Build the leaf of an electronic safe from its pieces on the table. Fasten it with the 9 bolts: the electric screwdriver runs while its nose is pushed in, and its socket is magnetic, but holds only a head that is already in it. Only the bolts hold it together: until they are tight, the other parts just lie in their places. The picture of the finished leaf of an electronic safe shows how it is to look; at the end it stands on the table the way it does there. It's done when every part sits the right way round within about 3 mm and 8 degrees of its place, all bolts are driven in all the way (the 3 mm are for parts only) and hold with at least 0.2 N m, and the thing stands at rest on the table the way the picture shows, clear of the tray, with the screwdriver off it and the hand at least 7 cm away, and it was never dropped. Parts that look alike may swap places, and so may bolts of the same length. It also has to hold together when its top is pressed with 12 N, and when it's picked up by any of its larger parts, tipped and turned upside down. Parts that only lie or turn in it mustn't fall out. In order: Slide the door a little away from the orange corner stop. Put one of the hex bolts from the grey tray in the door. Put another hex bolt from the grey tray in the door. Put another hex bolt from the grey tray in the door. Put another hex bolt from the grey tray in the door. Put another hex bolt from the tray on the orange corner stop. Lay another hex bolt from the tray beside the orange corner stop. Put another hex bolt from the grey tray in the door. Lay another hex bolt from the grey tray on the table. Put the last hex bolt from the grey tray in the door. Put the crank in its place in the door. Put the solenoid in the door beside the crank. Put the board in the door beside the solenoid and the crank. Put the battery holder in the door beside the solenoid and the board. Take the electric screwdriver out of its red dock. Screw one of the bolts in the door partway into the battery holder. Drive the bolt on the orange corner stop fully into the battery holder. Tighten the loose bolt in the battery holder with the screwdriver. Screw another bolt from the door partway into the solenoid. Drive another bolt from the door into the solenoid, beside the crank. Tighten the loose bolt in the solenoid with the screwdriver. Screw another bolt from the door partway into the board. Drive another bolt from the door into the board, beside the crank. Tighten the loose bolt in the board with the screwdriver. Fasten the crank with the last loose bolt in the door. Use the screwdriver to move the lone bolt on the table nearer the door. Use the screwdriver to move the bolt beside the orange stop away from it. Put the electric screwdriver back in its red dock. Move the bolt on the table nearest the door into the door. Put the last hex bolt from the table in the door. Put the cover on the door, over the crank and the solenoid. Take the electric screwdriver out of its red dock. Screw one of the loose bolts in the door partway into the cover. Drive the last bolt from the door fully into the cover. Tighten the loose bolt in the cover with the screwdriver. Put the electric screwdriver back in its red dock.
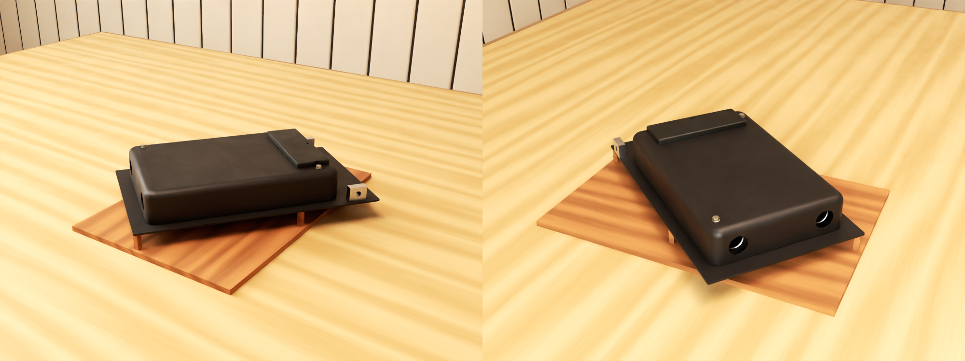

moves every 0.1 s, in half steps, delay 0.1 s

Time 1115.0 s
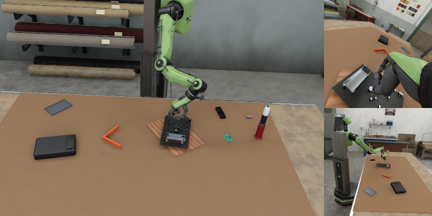C537 R532770578499598483401497489012t517528607i518566608m507545563r490543556e512722648

R498552508510510498500
R500542508508508498500
R500528506506504498500
R502514504
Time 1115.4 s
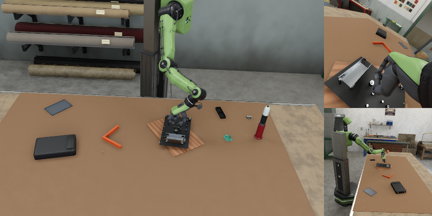C537 R531779580499599489400499494012t517528607i518566608m507545563r490543556e516723648

hold
hold
hold
hold
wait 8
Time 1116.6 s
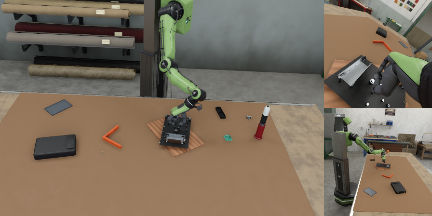C537 R532780580499599489400499494012t517528607i518566608m507545563r490543556e517723648

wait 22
Rt502510496
hold
hold
hold
Rt500510496
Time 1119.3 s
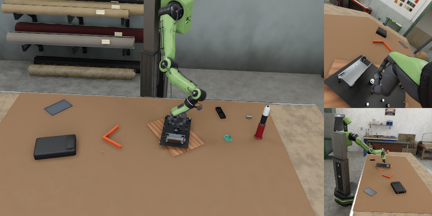C537 R532780580499599489400499494012t518528607i518566608m507545563r490543556e517723648

hold
hold
hold
hold
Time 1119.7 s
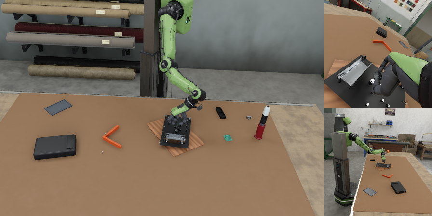C537 R532780580499599489400499494012t517528607i518566608m507545563r490543556e517723648

hold
hold
hold
Rt501509496
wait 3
R500504500
R500512500
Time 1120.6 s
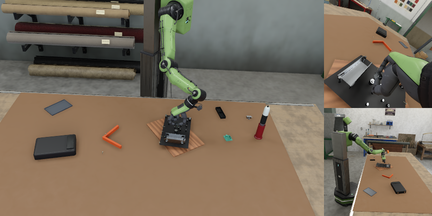C537 R532780580499599489400499494012t518528607i518566608m507545563r490543556e517723648

R500520498500502498500
R500524498500502498500
R500522498500500498500
R500520500500500498500
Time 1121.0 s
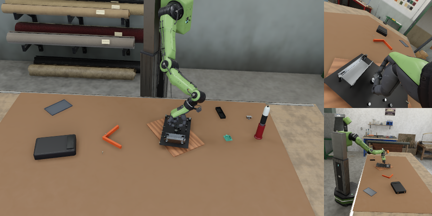C537 R531784580501599489400500495012t518528607i518566608m507545563r490543556e519723649

R500518500500500498500
R500514500500500498500
R500512500
R502510500
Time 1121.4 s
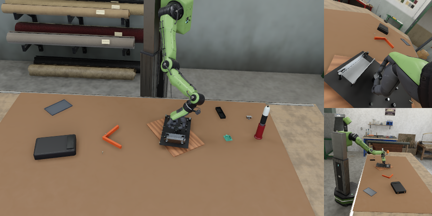C537 R531787580502599490400502495012t518528607i518566608m507545563r490543556e520723649

hold
R500502500500500500500
hold
hold
hold
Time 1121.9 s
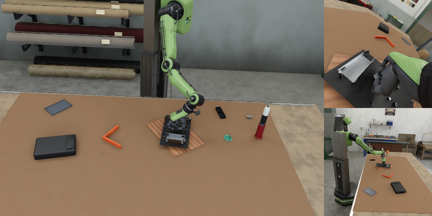C537 R531788580503599490400502495012t518528607i518566608m507545563r490543556e520723649

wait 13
Rt500509496
hold
hold
hold
hold
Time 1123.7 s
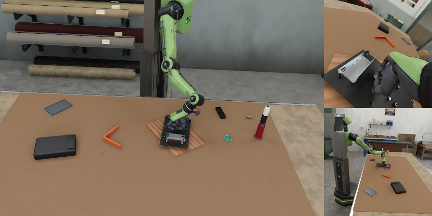C537 R531788580503599490400502495012t517528607i518566608m507545563r490543556e520723649

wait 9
R502502500
hold
R502504502
R500504502500500500500
R500504502
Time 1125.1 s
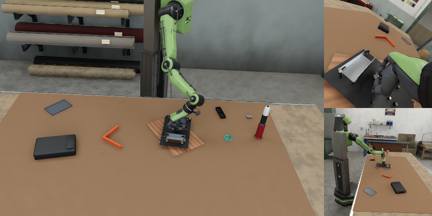C537 R532789580503599490400502495012t517528607i518566608m507545563r490543556e520723649

R500502500
hold
hold
R500500500
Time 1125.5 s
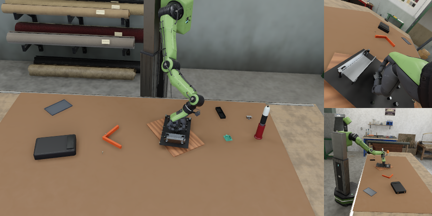C537 R532790580503599490400503495012t517528607i518566608m507545563r490543556e521723649

hold
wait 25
R500502500
hold
hold
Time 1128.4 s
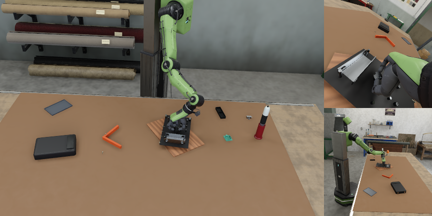C537 R532790580503599490400503495012t517528607i518566608m507545563r490543556e521723649

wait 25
Rt501510496
hold
hold
hold
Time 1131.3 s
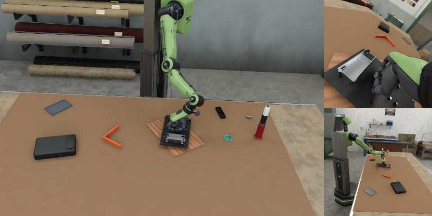C537 R532790580503599490400503495012t517528607i518566608m507545563r490543556e521723649

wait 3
Rt501506498i501495498
Rt500501500i500499500
Rt500499500i500501500
Rt500497500i500503500
hold
Rm500499503r500499503
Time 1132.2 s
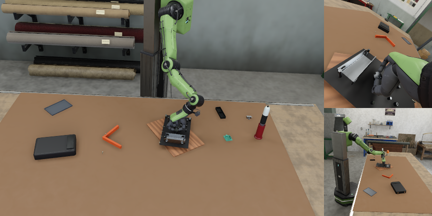C537 R531790580503599490400503495014t517527607i518567608m507545563r490543556e521723649

Rm500499507r500499505
Rm500498507r500498506
Ri499500500m500500506r500499505
Rm500500505r500499504
